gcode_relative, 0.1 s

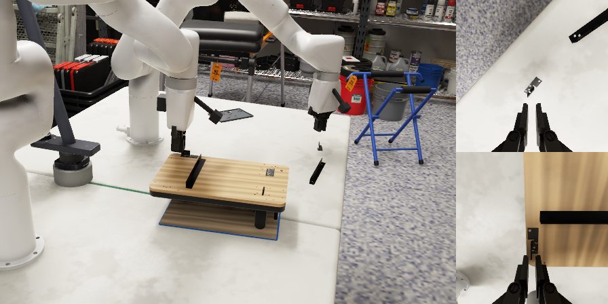R 279 55 133, -4 1 -100, 10 -99 -1, 10. L 612 487 83, 0 -1 -100, -68 -73 1, 11. Camera 670 -1010 610, -22 89 -40, 96 26 5

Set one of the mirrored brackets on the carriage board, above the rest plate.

T1 G91 G1 X0.0 Y-4.0 Z8.3 A-0.1 B0.1 C-0.5 S10.0
T2 G91 G1 X0.4 Y3.0 Z-1.5 A0.0 B0.0 C-7.2 S11.0
